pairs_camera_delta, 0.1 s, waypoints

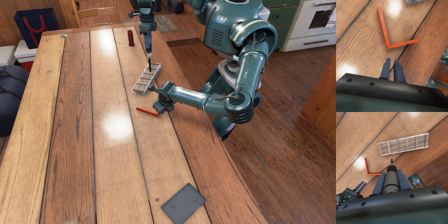R -100 -347 1134, 0 72 70, 23 -68 70, 30. L -20 -7 1085, -9 37 92, 78 -55 30, 11. Base. Camera 822, 0 -72 -69

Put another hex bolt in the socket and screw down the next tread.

R: position x=+0 y=+0 z=+0 rotation rx=+0.0 ry=+0.0 rz=+0.0 grip=-30 | L: position x=+21 y=+49 z=-53 rotation rx=-5.0 ry=-0.7 rz=-7.0 | base forward=+0 left=+1 turn_left=+0.0
